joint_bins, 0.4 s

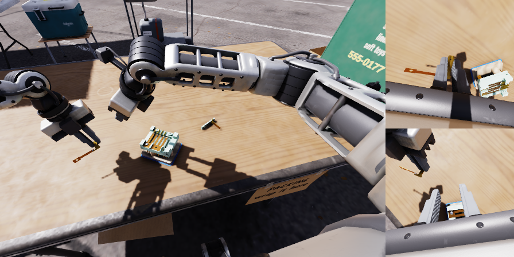R joints 76 17 -78 100 -121 69 23, 483 75 186, 39 44 -81, 83 -55 10, 34. L joints 85 43 -100 82 -76 72 58, 490 198 83, -9 -24 -97, 39 -90 19, 9. Torso joints 385. Base. Head -15 49. Camera 115 -20 495, 63 -17 -75, -26 -97 0

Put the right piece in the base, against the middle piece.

126 128 129 133 117 121 133 78 117 108 154 79 196 147 161 16 128 128 128 128 128 128
